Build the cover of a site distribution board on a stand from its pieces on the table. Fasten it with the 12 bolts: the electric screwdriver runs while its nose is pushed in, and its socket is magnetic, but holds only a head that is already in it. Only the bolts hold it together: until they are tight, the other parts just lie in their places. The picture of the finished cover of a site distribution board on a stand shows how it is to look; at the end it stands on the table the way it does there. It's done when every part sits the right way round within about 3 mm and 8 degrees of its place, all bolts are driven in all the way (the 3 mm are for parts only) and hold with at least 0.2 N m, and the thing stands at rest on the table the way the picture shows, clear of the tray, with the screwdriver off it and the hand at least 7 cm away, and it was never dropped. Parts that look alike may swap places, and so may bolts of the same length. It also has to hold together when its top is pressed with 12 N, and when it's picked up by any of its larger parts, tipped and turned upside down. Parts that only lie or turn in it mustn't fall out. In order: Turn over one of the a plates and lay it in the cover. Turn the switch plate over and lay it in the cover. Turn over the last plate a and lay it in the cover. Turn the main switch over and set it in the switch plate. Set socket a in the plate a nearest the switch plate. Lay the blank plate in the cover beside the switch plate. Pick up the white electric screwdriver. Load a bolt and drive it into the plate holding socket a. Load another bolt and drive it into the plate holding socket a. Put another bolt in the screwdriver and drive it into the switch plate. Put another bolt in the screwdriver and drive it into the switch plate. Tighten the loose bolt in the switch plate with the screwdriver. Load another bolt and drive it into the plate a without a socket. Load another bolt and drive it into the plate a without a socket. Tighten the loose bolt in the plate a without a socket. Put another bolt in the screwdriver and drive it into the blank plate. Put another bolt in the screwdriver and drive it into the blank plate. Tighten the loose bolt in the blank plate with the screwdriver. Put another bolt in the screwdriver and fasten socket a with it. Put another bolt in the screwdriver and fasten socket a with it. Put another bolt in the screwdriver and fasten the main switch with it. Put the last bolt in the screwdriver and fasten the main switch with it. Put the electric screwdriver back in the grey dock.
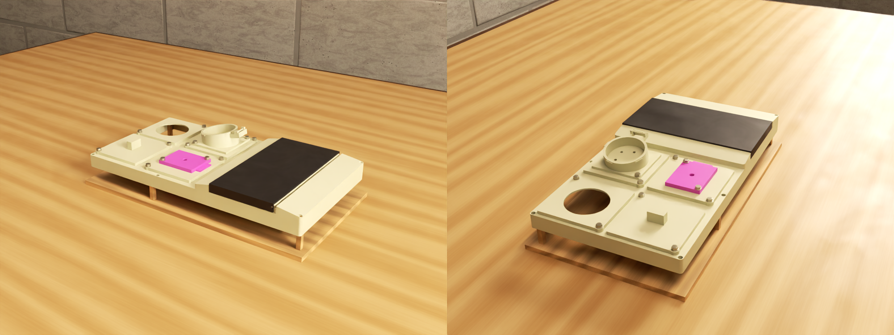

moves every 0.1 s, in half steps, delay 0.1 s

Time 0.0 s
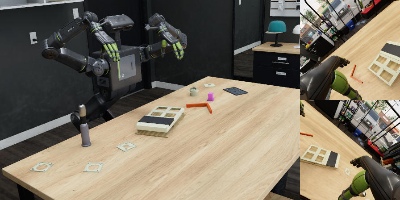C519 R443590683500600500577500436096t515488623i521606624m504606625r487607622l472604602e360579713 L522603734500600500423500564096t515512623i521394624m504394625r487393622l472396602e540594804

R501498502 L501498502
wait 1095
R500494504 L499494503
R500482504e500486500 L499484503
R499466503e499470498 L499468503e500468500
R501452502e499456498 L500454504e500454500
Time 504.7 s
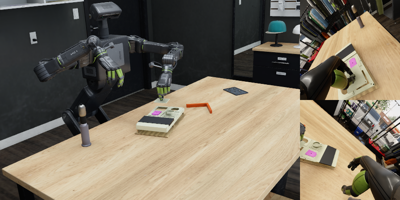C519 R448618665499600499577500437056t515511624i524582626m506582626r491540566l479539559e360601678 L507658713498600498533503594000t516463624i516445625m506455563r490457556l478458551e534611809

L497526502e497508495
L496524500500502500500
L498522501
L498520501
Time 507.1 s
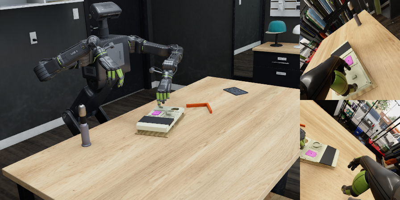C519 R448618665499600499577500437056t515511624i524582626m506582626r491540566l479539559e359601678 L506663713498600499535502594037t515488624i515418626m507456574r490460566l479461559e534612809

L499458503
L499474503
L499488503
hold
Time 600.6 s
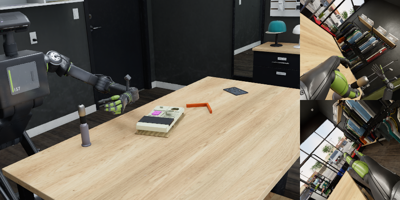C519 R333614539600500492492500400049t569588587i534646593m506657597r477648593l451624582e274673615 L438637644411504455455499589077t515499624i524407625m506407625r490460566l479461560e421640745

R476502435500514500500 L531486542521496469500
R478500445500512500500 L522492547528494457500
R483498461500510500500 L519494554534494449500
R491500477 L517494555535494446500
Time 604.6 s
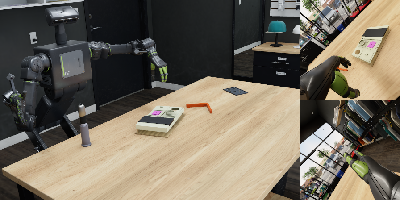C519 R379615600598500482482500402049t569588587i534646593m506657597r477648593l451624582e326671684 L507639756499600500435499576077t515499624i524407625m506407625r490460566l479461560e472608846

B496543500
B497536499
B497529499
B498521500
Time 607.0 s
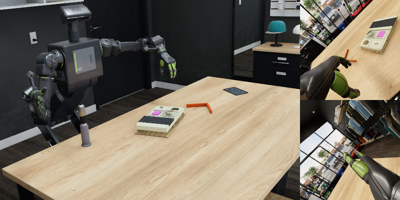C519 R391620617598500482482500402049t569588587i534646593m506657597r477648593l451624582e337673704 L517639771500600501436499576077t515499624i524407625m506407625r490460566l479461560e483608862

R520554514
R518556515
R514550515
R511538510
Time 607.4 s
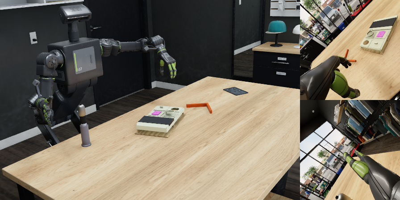C519 R395632620598500482482500402049t569588587i534646593m506657597r477648593l451624582e338676714 L517639771499600501436499576077t515499624i524407625m506407625r490460566l479461560e483608862

R507522503e488502512
hold
R500500500
hold
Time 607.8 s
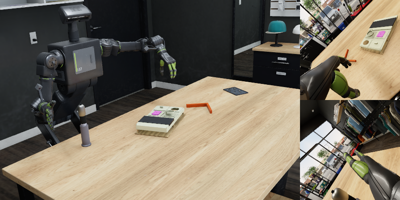C519 R396635620598500482482500402049t569588587i534646593m506657597r477648593l451624582e337676715 L517639771500600501436499576077t515499624i524407625m506407625r490460566l479461560e483608862

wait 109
R501500502
R508500505
R518502510e500500504
R527504514e494500506
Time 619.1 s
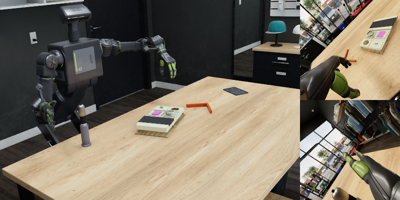C519 R397635621598500482482500402049t569588587i534646593m506657597r477648593l451624582e338677716 L517639771500600501436499576077t515499624i524407625m506407625r490460566l479461560e483608862

R537504517e496500505
R542502519e503502505
R546502521e509502506
R546504521e510502505
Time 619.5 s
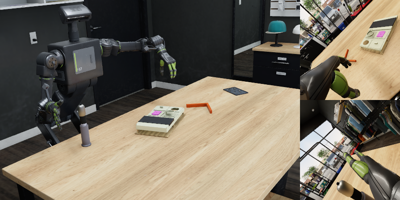C519 R406637625598500482482500402049t569588587i534646593m506657597r477648593l451624582e338677718 L517639771500600501436499576077t515499624i524407625m506407625r490460566l479461560e483608862

R545502519e514502503
R545498517e519502500
R542498514e517500497
R537500510e510500494
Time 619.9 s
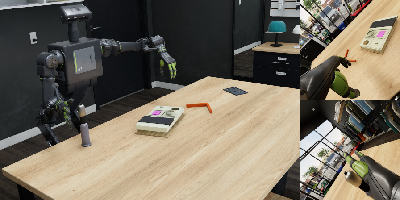C519 R415637629598500482482500402049t569588587i534646593m506657597r477648593l451624582e341677718 L517639771499600501436499576077t515499624i524407625m506407625r490460566l479461560e483608862

R529500508
R521500508e505500497
R517500508
R510500505e498498497
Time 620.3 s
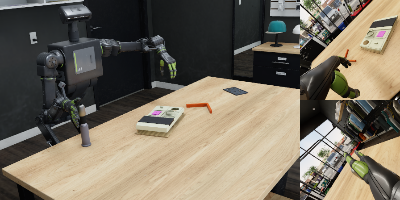C519 R422637631598500482482500402049t569588587i534646593m506657597r477648593l451624582e343678718 L518639771499600501436499576077t515499624i524407625m506407625r490460566l479461560e483608861

R507500503
R503500501e491498494
hold
R500498500
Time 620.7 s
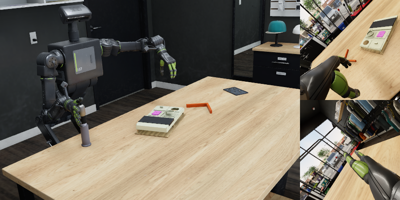C519 R424637632598500482482500402049t569588587i534646593m506657597r477648593l451624582e342677716 L518639771499600501436499576077t515499624i524407625m506407625r490460566l479461560e483608862

hold
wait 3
Rt500501499i499496505m500498502
Rt499503497i494475518m500484515r501493508l500498502
Rt497505496i491450517m499456522r505473519l505487512
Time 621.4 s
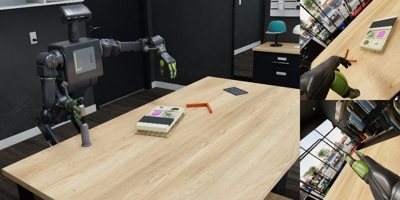C519 R424637632598500482482500402046t569588586i534643597m506655600r477648593l451623582e342677716 L517639771499600501436499576077t515499624i524407625m506407625r490460566l479461560e483608862

Rt496506495i491447506m499443511r508450518l512468516
Rt496505496i495462494m499448498r507446504l515455508
Rm500471493r504463496l511462497
Ri499494496m500488496r502483496l505479493
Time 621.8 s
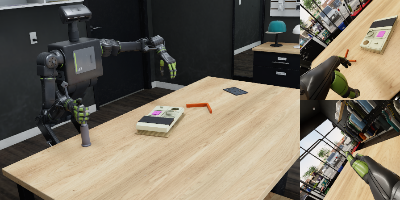C519 R424637632598500482482500402000t565594581i524584607m505591614r485590610l465582597e342677716 L518639771499600501436499576077t515499624i524407625m506407625r490460566l479461560e483608862

Rt500501499r501492497
Rl501497499
Ri500487493m500485492r501484490
hold
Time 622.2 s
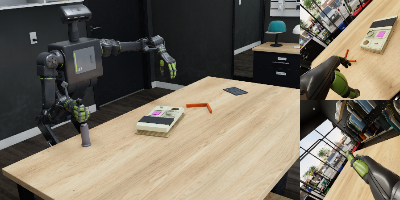C519 R424637632598500482482500402000t564596580i523581605m505585611r487579606l468570591e342677716 L517639771499600501436499576077t515499624i524407625m506407625r490460566l479461560e483608862

Ri500488492m500487492r501487492
Ri499490491m500489490r500490490
Ri499491491m500490490r500491490
Ri500492490m500491489
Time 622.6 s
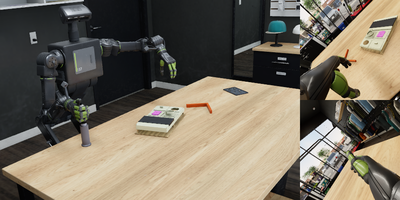C519 R424637632598500482482500402000t565596580i522563593m505564598r488560593l469569591e342677716 L517639771499600501436499576077t515499624i524407625m506407625r490460566l479461560e483608861

Ri500494490m500493489r500502504
Ri500501501m500493489r500504505
R497498502500500500500i499500499m500498497r500499499l500495496
Rt499500500i499499499m500499499r500498498
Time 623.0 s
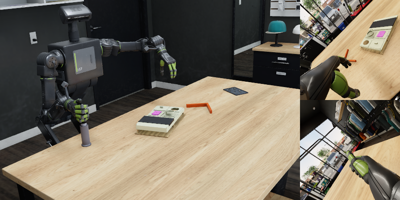C519 R425637631598501482482500402000t565596580i523557586m505556587r488559594l469569591e342677716 L518639771499600501436499576077t515499624i524407625m506407625r490460566l479461560e483608862

Rt497501500i500499498m500499498r500498498l501495496
Rt496502499i500498497r500498497l501496498
Rt495503499i500498497m500498497r500497497l501496498
Rt495503499i500498497m500498497r500497497l500496498
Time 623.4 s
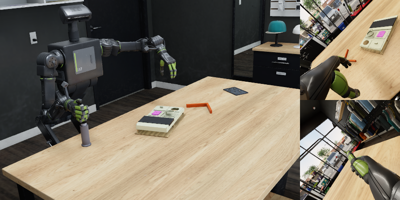C519 R425637631598501482482500402000t562597579i522557587m505555587r488557591l469563587e342677716 L518639771499600501436499576077t515499624i524407625m506407625r490460566l479461560e483608862

R495498503t495502499i500498497m500498497r500498497 Lt500501500i500499500
Rm500498497r500498497l500497498 Lt500503500i498496500m499513497
Ri500498497 Lt500507500i495492500m498535484
Rt499500500m500498497r501498498 Lt500510499i494491499m499543465
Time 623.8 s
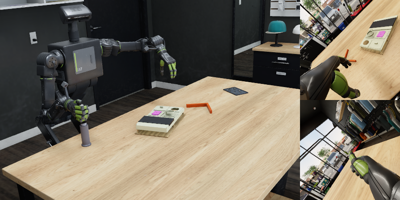C519 R424637631598501482482499402000t556599578i522555585m505553586r487554587l469561586e342677716 L518639771499600501436499576078t515501624i523405625m506410625r490460566l479461560e483608862

Rr501498498 Lt500509498i494492498m501533456
Ri500498497m500499497 Lt500506499m501515467
Rm500499497r500498498 Lm501504485
Rr500498498 Lm501501495
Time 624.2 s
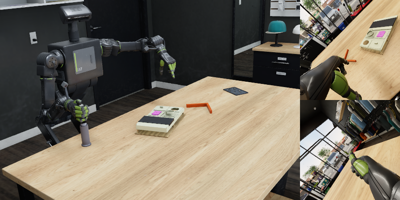C519 R424637631598501482482499402000t555599578i522553584m505552585r488552586l469560585e342677716 L518639771499600501436499576072t515512623i516395624m506456577r490460566l479461560e483608862

Rm500499497
Rt502499500i500498497r500498498 Lm500500499
Rt505498501m500499497
Rt507497501r500498497
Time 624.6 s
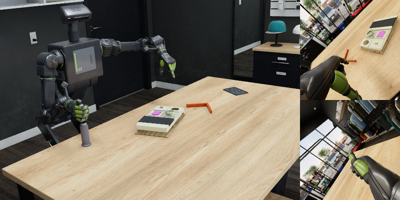C519 R424637631598501482482499402000t556599578i522552584m505551585r488551586l469560585e342677716 L518639771499600501436499576072t515512623i516394624m506456574r490460566l479461560e483608862

Rt506497501i500499497m500499496
Rt505498501i500499497
Rm500499496
Ri500499497
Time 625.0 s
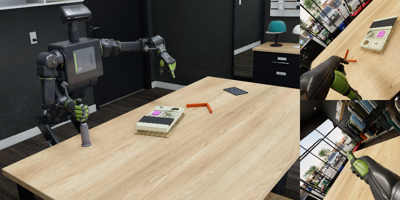C519 R424637631598501482482499402000t563596579i522552584m505550584r488551585l469559585e342677716 L518639771499600501436499576072t515512623i516394624m506456574r490460566l479461560e483608862

Rm500499496
Ri500499497
hold
Ri500499497m500499496
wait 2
Ri500499497
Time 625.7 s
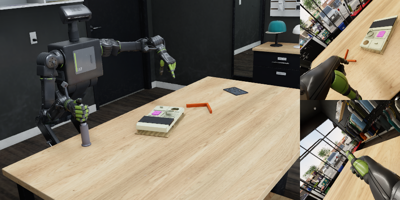C519 R424637631598501482482499402000t566595580i522551583m505549583r488550585l469559585e342677716 L518639771499600501436499576072t515512623i516394624m506456574r490460566l479461560e483608862

Rm500499496
hold
Rr500499497
Rl500499499
hold
Ri500499497
Rr500499497 L504502495498498501500
R497498502m500499496e494498499 L510508487498494501500t500497501i500506502
R497494499 L523520472496488500500t500488502i500518498
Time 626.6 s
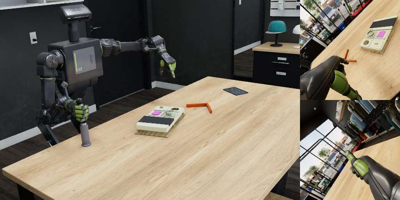C519 R424637631598500482482499402000t566595580i522550583m505549583r488550584l469559585e341677715 L518640770499600500435499576072t515512623i516394624m506456574r490460566l479461560e484609860

R498488497 L534530460492484502500
R499482498i500499497m500499496r500499497l501499499 L547540450490478504500t500488500i500512492
R499474498 L554546443489474502500t500492496i501512485
R501466497i500499497m500499496r500499497 L560550437488472503500t500491491i501511487
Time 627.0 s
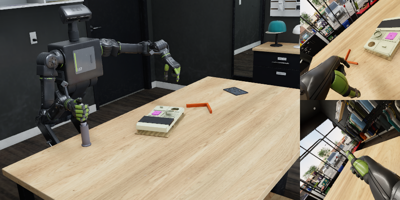C519 R425636631598500482482500402000t566595580i522550583m505548583r488549584l469558584e341676714 L526646762497600495427501568050t515500625i516413621m506456574r490460566l479461560e487614853

R501462497l500499499 L562550433488474503500t501488483i501510491
R501450497i500499497m500499496r500499497 L561546435489474502500t501489485i501509497
R498436497l500499499 L558542434489474502500t500489491i501512500
R497424499i500499497m500499496r500499497l500499499e522484451 L558540434488474503500t500490497i501512501
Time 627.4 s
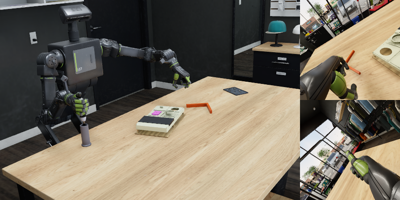C519 R426626630598500482482500402000t566595580i522549582m505547582r488548583l470557584e347675708 L541659746496599485413503550026t517484608i517430607m506456574r490460566l479461560e491624833

R497420502i500499496 L558544434488472503500t501488499i500505500
R498426501r500499497l500499499 L555542440489474502500i500505500e500514416
R497436499m500499496l500499499 L547536447491478501500t501494500
R497454499i500499496r500499497 L535526462493482500500t500494500
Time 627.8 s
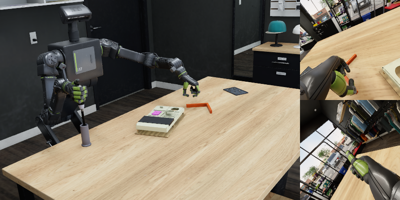C519 R425610630598500482482500402000t566595580i522548582m505546581r488546582l470556583e352670698 L553668732496597477405503532009t517471606i518438608m506456574r490460566l479461560e491627815

R498470501l500499499 L522516475494488499500t500501499i501505498m500500499
R506484501503498501500m500499496r500499497 L512504488t501495496i502509495m500500497r500500497l500500498
R516494499506498499500i500499496 Lt501490494i503513492m500500497l501500497
R538502493515496493500r500499497l500499499 Lt501490496i502508495m500500497r500500497
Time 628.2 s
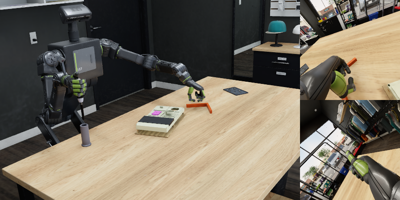C519 R426605629598500482482502402000t566595580i522547581m505545581r488545581l470555582e356668695 L558672727497597474403504525000t518467604i520446605m506456572r490459564l478461558e491628809

R562504486524492490500m500500496 Lt500504503i498492504m500500503r500500503l500500502
R581508483532490487500i500499496r500499497e568478489 Lt499504504m500500503r500500502l500500502
R589510485535488488500m500500496e553472479 Li498492504r500500502
R591510484537488487500r500499497l501499499e542468469 Li499497501r500500501l500500501
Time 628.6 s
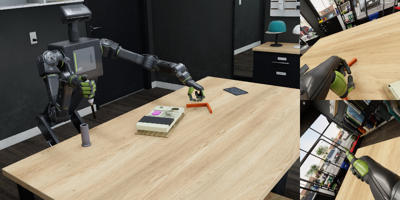C519 R441607626599495488490522403000t566595580i522546581m505544580r489544580l470555582e368664692 L558672727498597474403504525001t518466606i519442607m506457574r490460565l479461559e491628809

R590508478538488486500e538462467
R591508477540488485500m500500496e542460469
R591508479538490486500r500499497l500499499e541456470
R585510481535490488500e533458470
